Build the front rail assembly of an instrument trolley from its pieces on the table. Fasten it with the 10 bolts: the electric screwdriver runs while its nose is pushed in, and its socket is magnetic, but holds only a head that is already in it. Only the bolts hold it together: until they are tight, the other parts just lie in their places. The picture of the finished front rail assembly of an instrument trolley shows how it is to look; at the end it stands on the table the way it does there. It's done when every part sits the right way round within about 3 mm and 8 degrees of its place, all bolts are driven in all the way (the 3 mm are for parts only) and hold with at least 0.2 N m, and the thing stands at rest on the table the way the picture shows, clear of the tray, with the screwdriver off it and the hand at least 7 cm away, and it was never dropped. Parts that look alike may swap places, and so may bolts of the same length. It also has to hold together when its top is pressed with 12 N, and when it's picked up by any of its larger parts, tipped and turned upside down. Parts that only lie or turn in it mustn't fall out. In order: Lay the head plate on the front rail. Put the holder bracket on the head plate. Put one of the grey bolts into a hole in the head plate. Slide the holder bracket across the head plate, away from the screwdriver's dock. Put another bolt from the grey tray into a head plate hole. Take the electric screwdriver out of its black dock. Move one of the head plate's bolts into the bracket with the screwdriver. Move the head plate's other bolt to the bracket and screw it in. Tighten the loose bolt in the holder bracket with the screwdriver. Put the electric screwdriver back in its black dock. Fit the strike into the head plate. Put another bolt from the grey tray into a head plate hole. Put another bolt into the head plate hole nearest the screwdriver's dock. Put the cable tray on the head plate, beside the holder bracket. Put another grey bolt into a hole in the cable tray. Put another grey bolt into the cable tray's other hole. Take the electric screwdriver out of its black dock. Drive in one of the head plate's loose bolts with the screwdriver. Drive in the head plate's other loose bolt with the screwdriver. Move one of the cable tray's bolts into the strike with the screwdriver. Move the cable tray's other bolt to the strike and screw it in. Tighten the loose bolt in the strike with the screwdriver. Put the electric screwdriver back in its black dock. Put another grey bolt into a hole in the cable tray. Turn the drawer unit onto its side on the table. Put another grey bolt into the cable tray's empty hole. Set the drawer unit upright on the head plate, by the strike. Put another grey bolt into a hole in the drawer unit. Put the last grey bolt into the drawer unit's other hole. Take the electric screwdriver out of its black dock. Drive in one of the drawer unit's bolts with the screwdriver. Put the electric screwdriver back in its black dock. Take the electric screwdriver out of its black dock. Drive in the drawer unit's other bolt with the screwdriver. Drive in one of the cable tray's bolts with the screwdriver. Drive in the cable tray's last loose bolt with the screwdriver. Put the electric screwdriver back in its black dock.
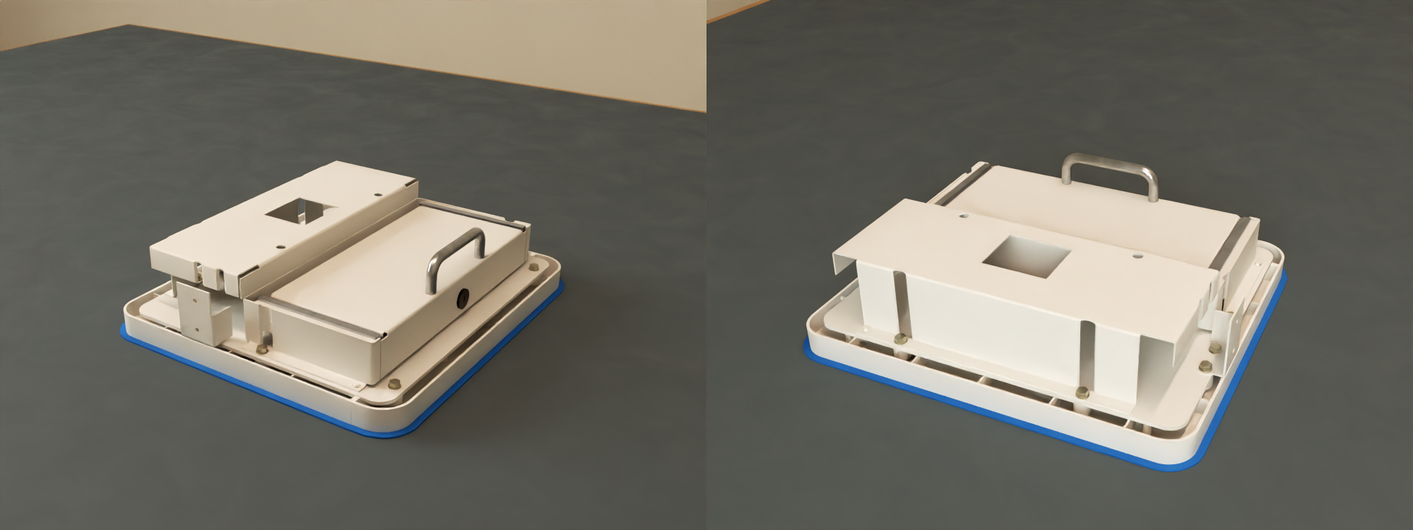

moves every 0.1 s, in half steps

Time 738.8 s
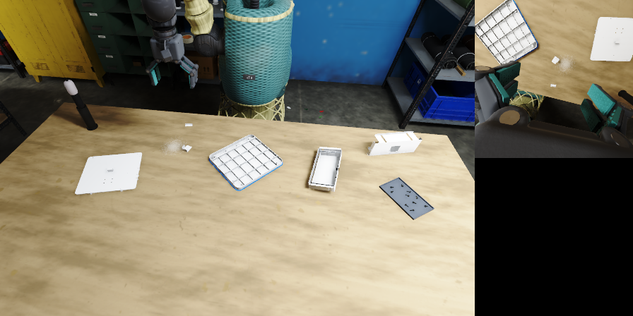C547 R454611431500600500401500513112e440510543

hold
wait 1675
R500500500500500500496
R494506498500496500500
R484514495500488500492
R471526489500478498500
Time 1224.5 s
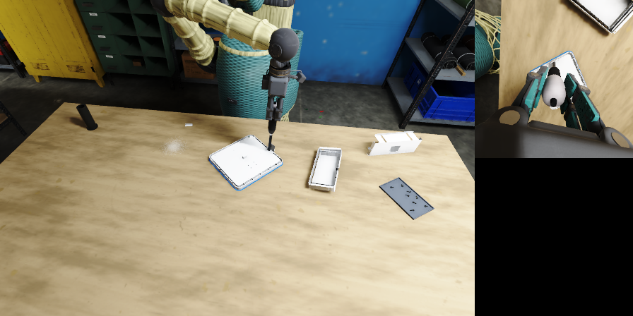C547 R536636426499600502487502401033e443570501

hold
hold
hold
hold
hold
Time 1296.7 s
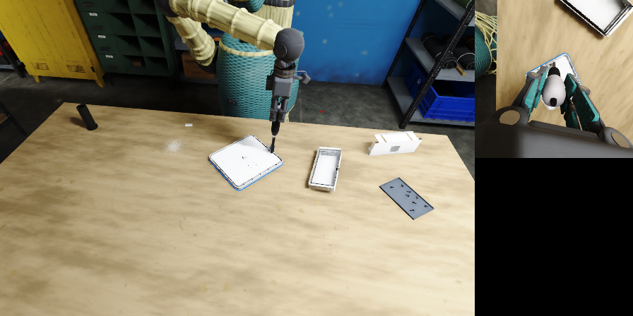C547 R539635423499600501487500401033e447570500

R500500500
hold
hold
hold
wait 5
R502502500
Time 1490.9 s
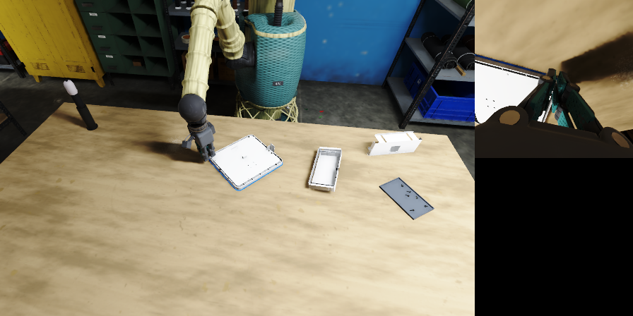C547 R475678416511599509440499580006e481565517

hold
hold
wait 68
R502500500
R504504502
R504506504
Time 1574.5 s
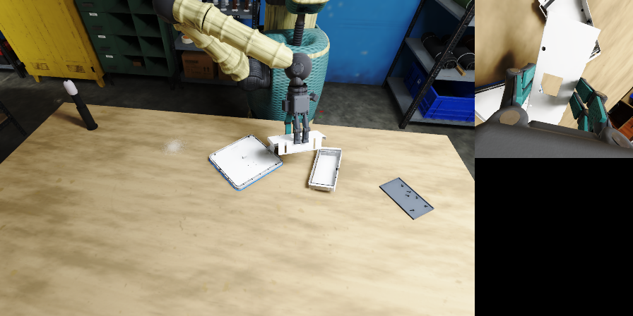C547 R554654415507592463521462410072e448571489

R409512480518474511500
R411514480520474511500
R417512480524474511500e446560491
R421510478526474511500
R423512476526474511500
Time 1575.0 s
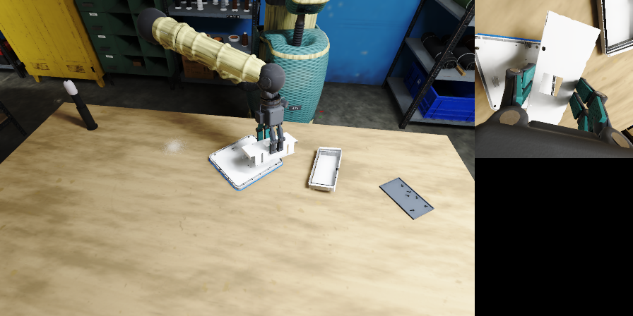C547 R531658410506599484547483413072e430588488

R429514477524476511500
R437518477524478511500
R453530484518484511500
R474538493510492506500e495518482
R490538500
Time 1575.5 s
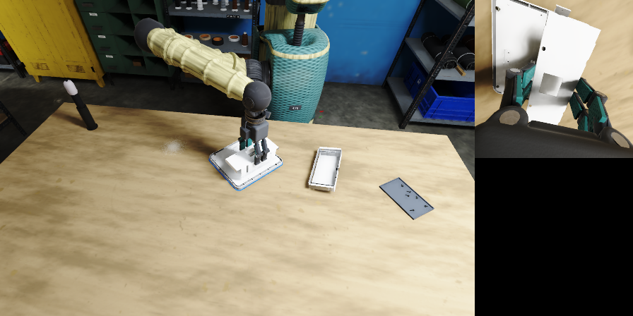C547 R518666406500600499560500420072e426595484

R498534500
R502522500
hold
hold
R500498502500498500500
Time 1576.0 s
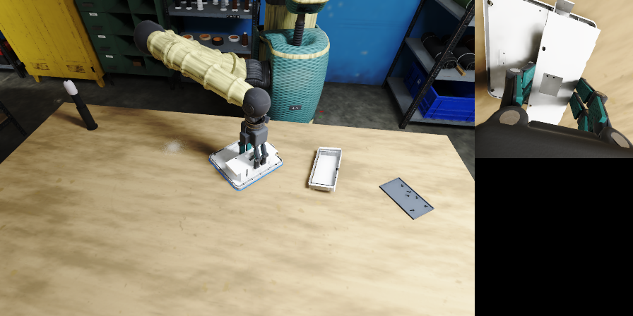C547 R518670406500600499560500420072e426596482

hold
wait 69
R502500502
R504504504
R506510508
R506510506500502500500
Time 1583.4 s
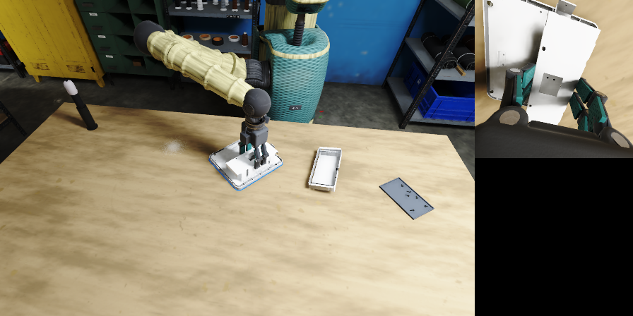C547 R518672407499600499560500420072e426597482

R504508504
R502506502
R500506502
R500504500
R502504500
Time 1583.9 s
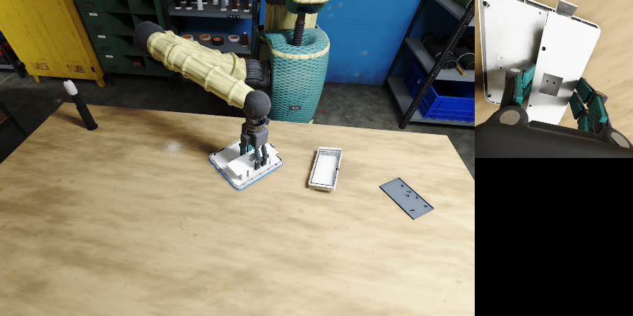C547 R519673408500600499560499420072e426597482

R502504500
hold
hold
hold
hold
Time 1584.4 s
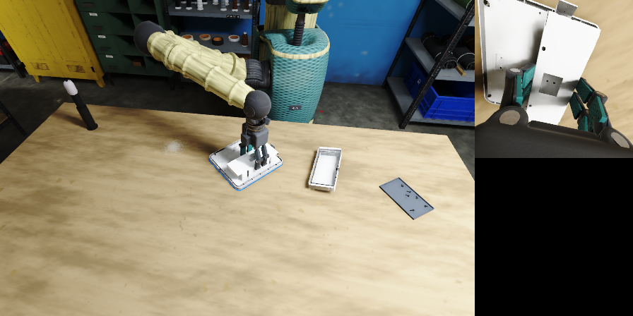C547 R519673408500600499560499420072e426597482

hold
hold
hold
hold
hold
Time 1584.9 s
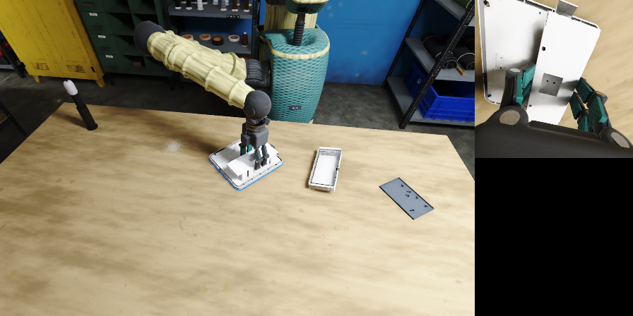C547 R519673408500600499560499420072e426597482

hold
hold
hold
hold
hold
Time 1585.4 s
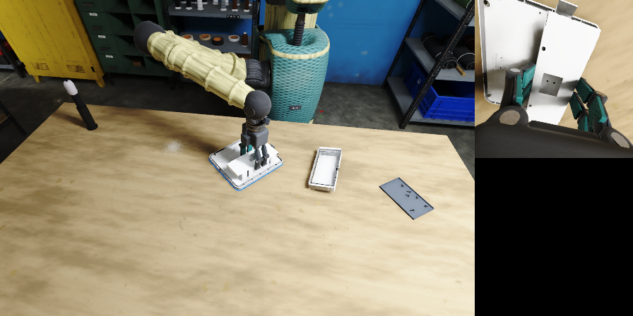C547 R519673408500600499560499420072e426597482

hold
hold
hold
hold
hold
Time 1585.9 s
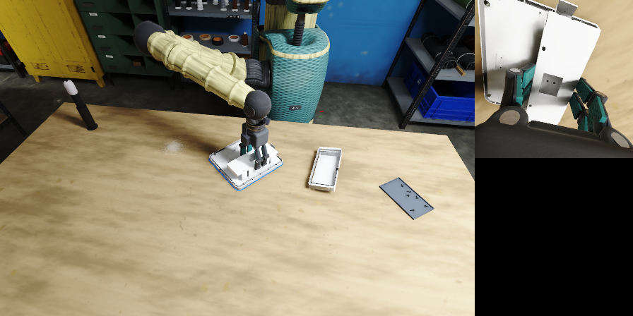C547 R519673408500600499560499420072e426597482

hold
hold
hold
hold
hold
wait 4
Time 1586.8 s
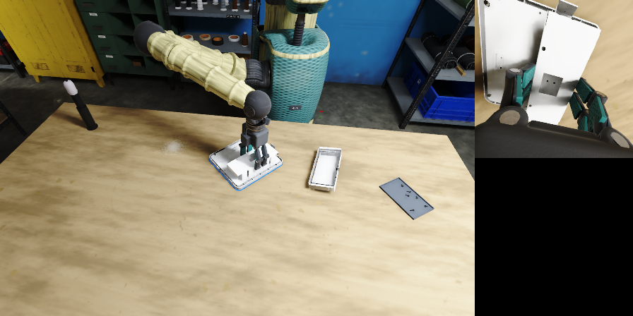C547 R519673408500600499560500420072e426597482

hold
hold
hold
hold
hold
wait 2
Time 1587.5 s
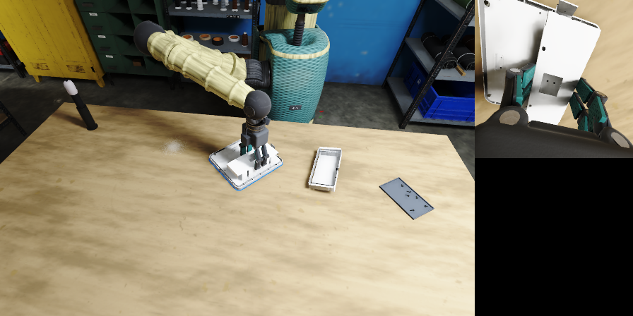C547 R519673408500600499560500420072e426597482

hold
hold
hold
hold
hold
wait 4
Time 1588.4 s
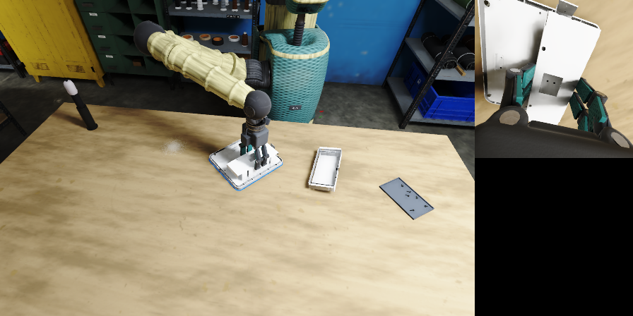C547 R519673408500600499560500420072e426597482

hold
hold
hold
hold
hold
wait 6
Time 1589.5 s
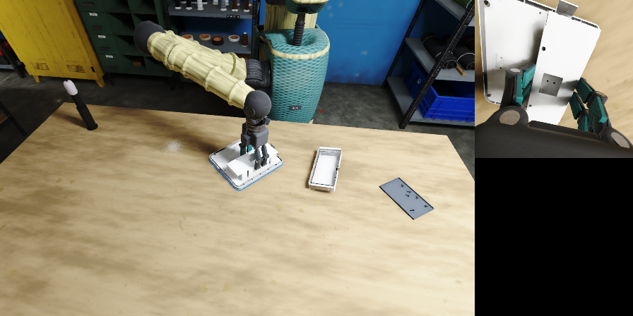C547 R519673408500600499560500420072e426597482

hold
hold
hold
hold
hold
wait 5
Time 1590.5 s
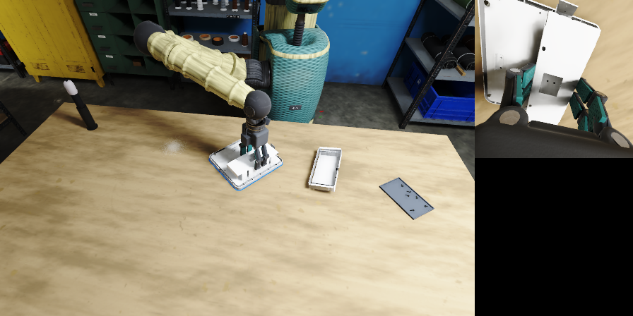C547 R519673408500600499560500420072e426597482

hold
hold
hold
hold
hold
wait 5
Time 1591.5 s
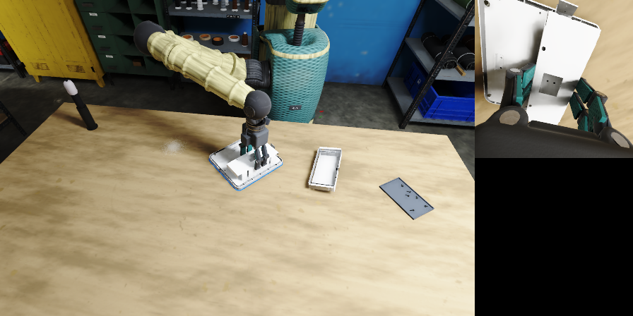C547 R519673408500600499560500420072e426597482

hold
hold
hold
hold
hold
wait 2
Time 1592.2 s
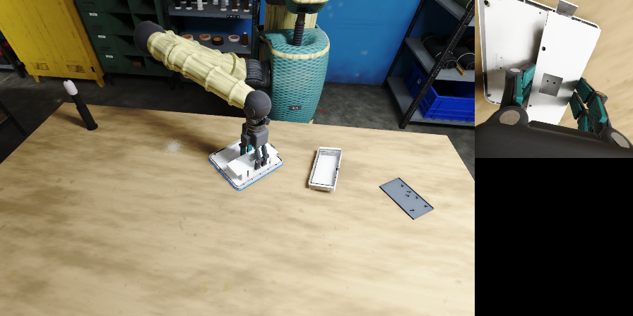C547 R519673408500600499560500420072e426597482

hold
hold
hold
hold
hold
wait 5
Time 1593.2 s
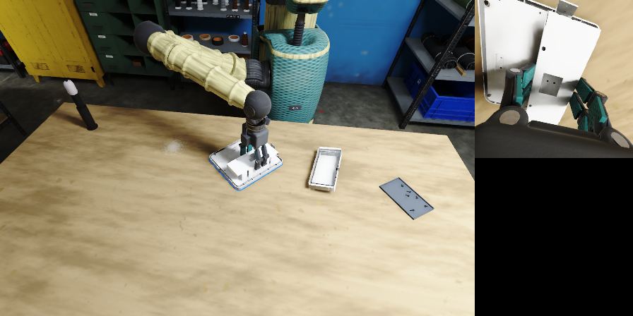C547 R519673408500600499560500420072e426597482

hold
hold
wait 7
R500504502500500500514
R500504502500500500510
R500504500
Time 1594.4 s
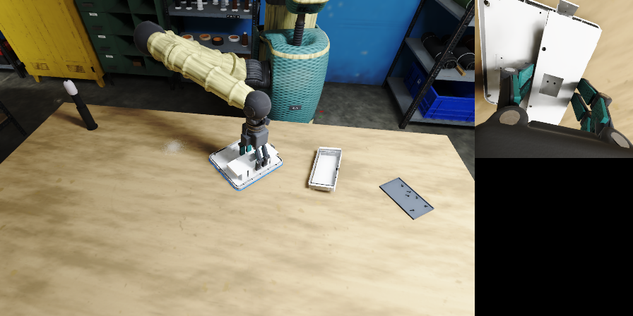C547 R519674408500600499560500420087e426597482

hold
hold
hold
hold
hold
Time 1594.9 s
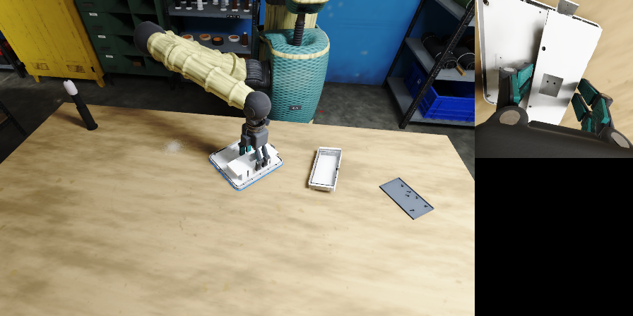C547 R519674408500600499560500420082e426597482

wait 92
R502498500
R500484500
R502466500502498500497
R516452501506496500500e514486495
R532448498512492499491
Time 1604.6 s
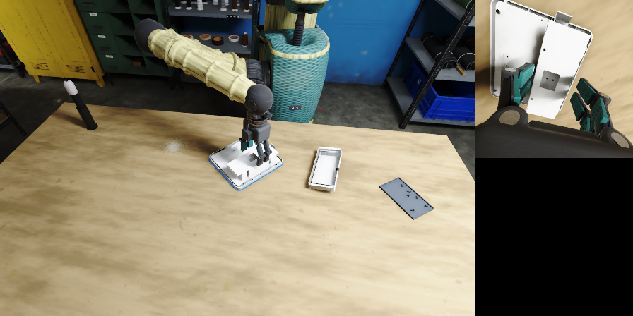C547 R521666408500600502562502421075e427595482

R552458496520484497500
R566470495526478497495
R574482495528476495500
R578486498528478493494e565496431
R582488498530478491500
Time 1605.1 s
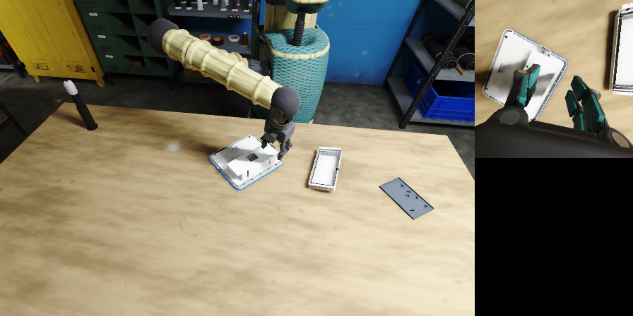C547 R539659407501596527576517438060e443590468

R588490496531478489494
R590492496531480487500
R590492496531482487494
R596496493531484487500e577528428
R603496491531486485493
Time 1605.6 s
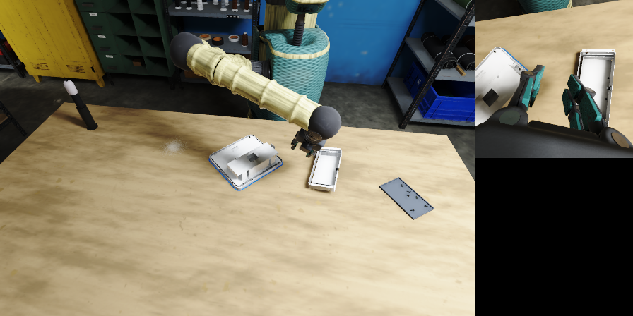C547 R565657406504584553588523458041e464593448

R603500491531488483500
R600502493531492483494
R601500487529494485500
R601498479527496485493
R603498473525500487500
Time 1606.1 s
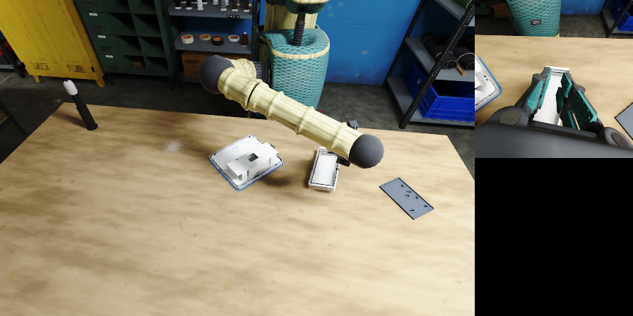C547 R592656401509566575594520471022e488604432

R603500471523502487494
R601502471519504487500
R601504473517504487500
R604504469513506487497
R604508465511506488500
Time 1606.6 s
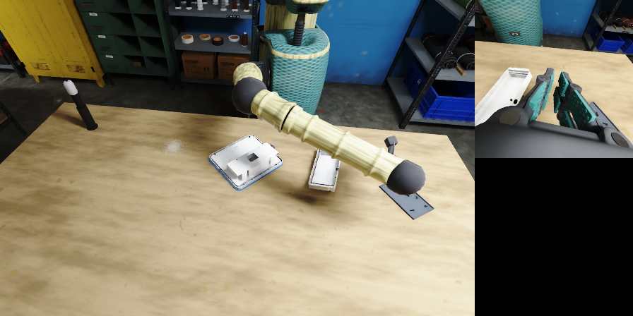C547 R620656393518552583595513471012e514617422

R602514467509506488500
R601524471507506486500
R593542474505506486500
R581558478503506488500
R571560483501506488500
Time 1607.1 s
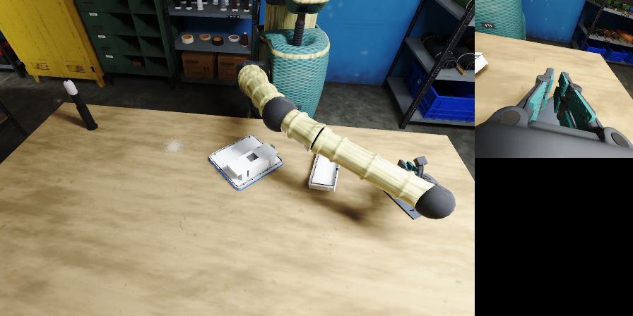C547 R645666386527545585595504468012e539632418

R558554491498504490500
R534544496498502494500
R512536497
R502520498
hold
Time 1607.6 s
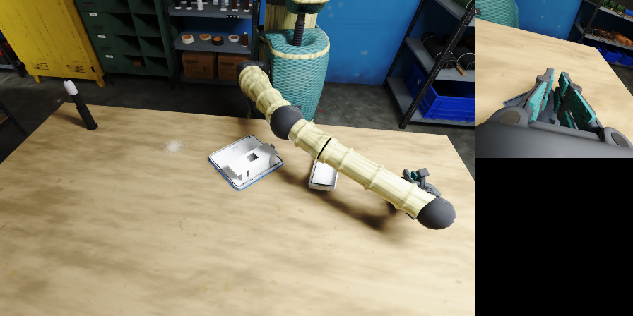C547 R651675385530544585594500467012e546640417

R500500500
hold
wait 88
R500502500
R498506498
R498512498
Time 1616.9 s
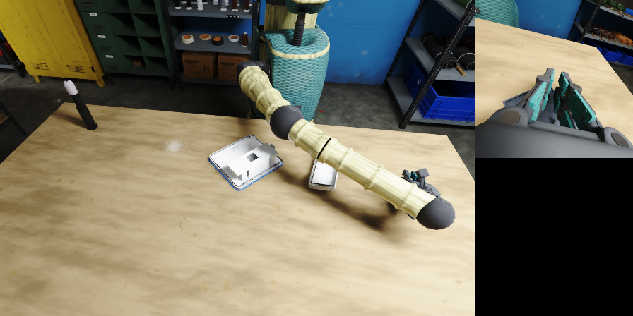C547 R651676385530544585594500467012e546640417

R500514500
R500514500
R500510500
R500508500
R500504498
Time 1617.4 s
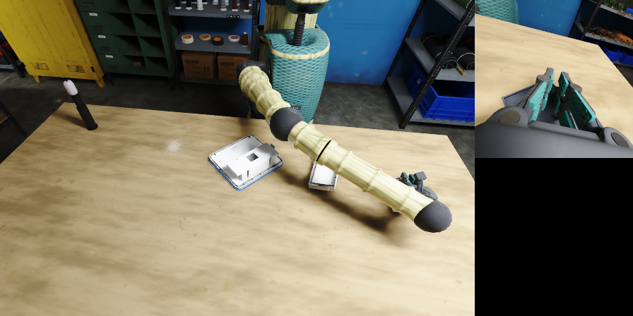C547 R651679384530544585594500467012e546642417

R500502498
hold
R500500500498500500488
hold
hold
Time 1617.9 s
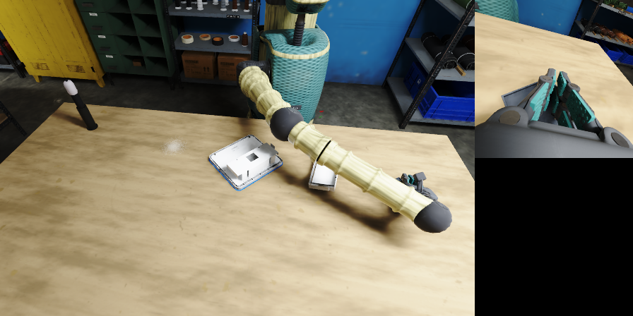C547 R651680384530545584594500467006e546642417

hold
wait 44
R500496502
R498482502500502500500
R492470506500506502500e476482499
R475464515498514510500
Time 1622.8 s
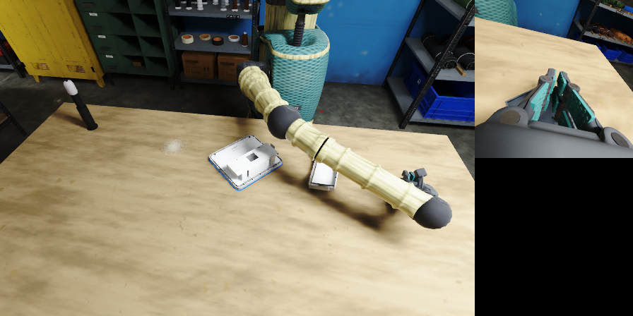C547 R650676385532545583593501464006e544640417

R459464524493522518500
R447462530491526522500
R446468532493528524500
R447476528495528526500
R445480525495526526500
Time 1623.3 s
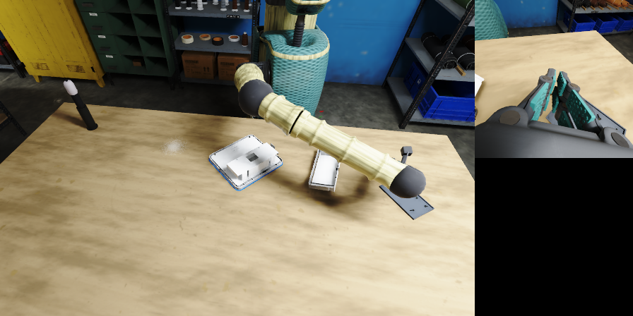C547 R636668393540558571579517442006e519618421

R445484527495526524500
R445488527495526524500e432430535
R445488523495526526500
R445488521497526526500
R445488521497526526500
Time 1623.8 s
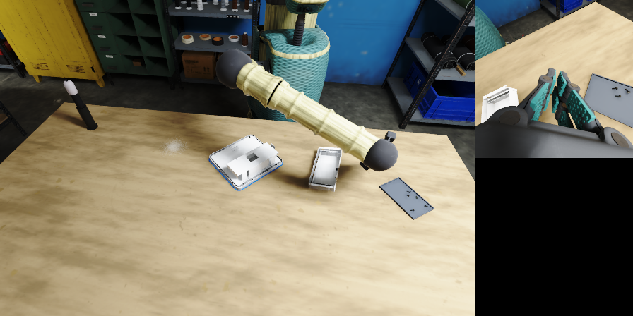C547 R621665400541570558556530423006e502599431

R445486521497526526500
R445484521499526526500
R443484523499526526500
R443486521499524526500
R443488519499524526500
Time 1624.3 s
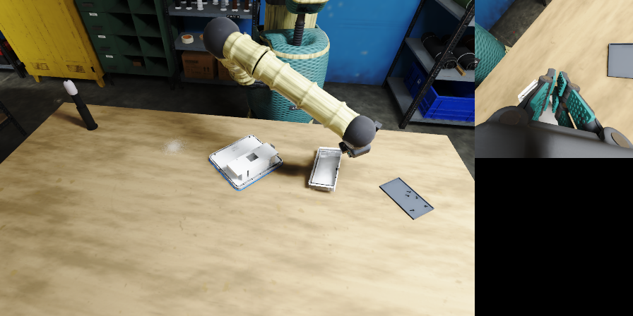C547 R606661405537580547527539412006e493582446

R445490515501526526500
R445492513501526526500
R445494511501526526500
R445494511501526526500
R446496507501526526500
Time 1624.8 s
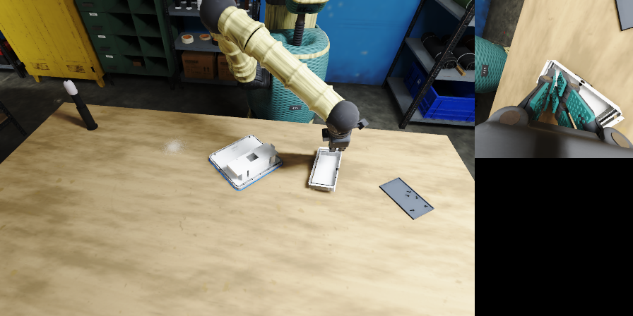C547 R590659408528588539494542409006e490569460

R444500505499526526500
R440502501499526526500
R438502499499528526500
R438506495499528524500
R438510493497526524500
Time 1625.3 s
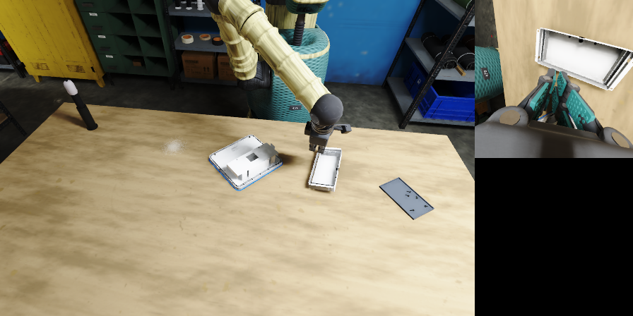C547 R573661408517593532462536415006e492559473

R436514493495526526500
R436514491495526526500
R437512487493526526500
R435514483493526526500
R435514483491526526500
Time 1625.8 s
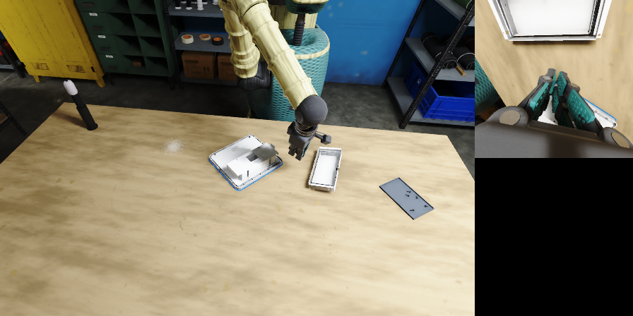C547 R555665404502597524435520427006e499553481

R435516481491526526500
R435518481491526526500
R441526483491522524500
R460538490493514518500
R482546495498506510500
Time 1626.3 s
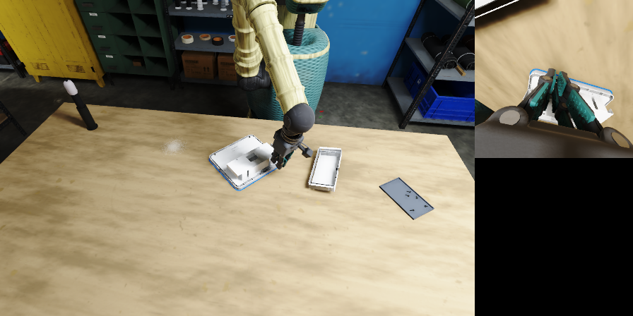C547 R541672400487597519420501440006e509550484

R494542498e509510478
R498532498
R500516500498500500500
hold
R502498502
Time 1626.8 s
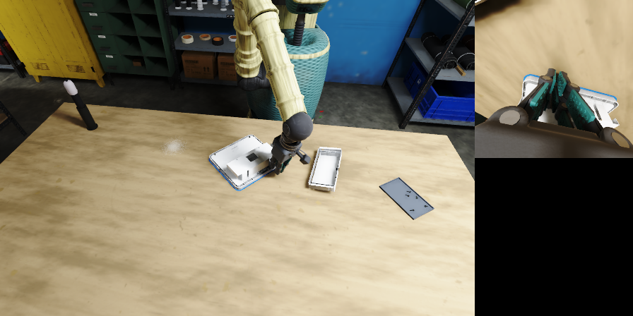C547 R540678400486597518420500440006e511551481

hold
hold
hold
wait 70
R498502502
R496504508
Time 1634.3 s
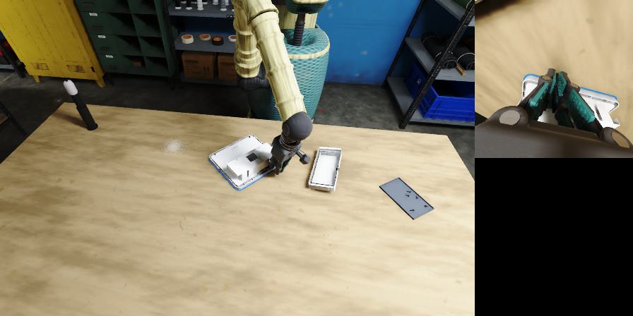C547 R540678401486597518420500440006e511551481

R496506508500500498500
R496508504
R496508502
hold
R502500502
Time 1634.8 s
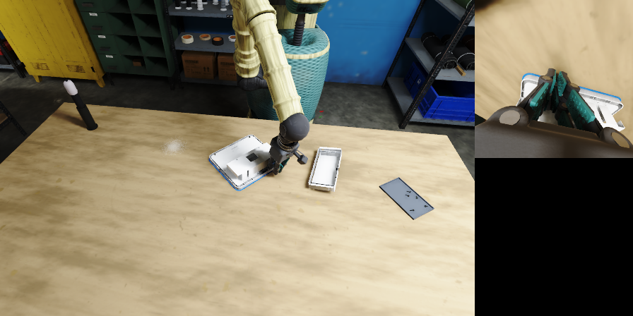C547 R539680402487598518420501440006e510551481

hold
hold
hold
R498500500
R498500502
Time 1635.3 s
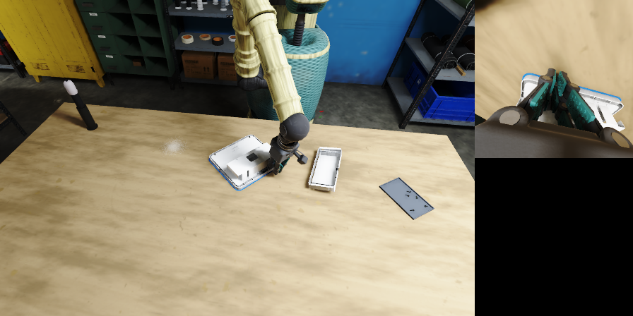C547 R539680402487598518420501440006e510551481

hold
hold
hold
hold
R502502500
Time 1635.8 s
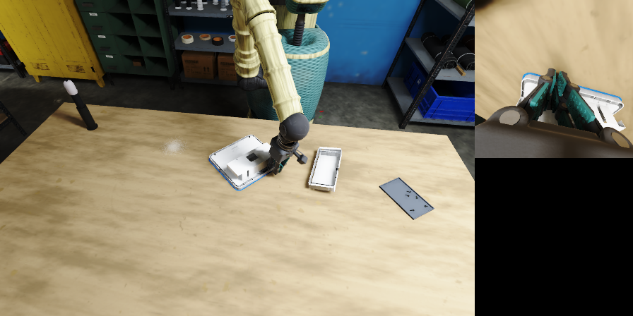C547 R539680402487598518420501440006e510551481

hold
hold
hold
hold
hold
